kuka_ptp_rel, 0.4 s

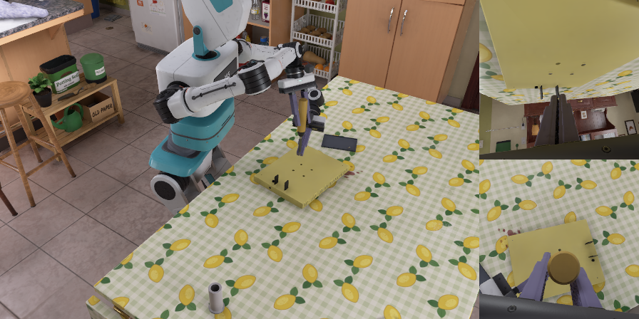R joints 115 -7 -97 85 -82 98 -49, 430 46 252, 30 -27 -92, -68 -73 -1, 31. L joints 54 57 -77 103 130 -42 103, 426 65 96, 3 -89 -46, 100 4 -2, 2. Torso joints 327. Base. Camera 769 -1335 1153, -32 73 -61, 92 39 -2

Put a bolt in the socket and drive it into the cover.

R: PTP_REL {A1 -0.04, A2 2.77, A3 0.87, A4 4.99, A5 -2.57, A6 -2.72, A7 -7.96}
R: GRIP(0.1)
L: PTP_REL {A1 -0.03, A2 0.03, A3 0.02, A4 0.01, A5 0.04, A6 -0.01, A7 -0.06}
L: GRIP(0.0)
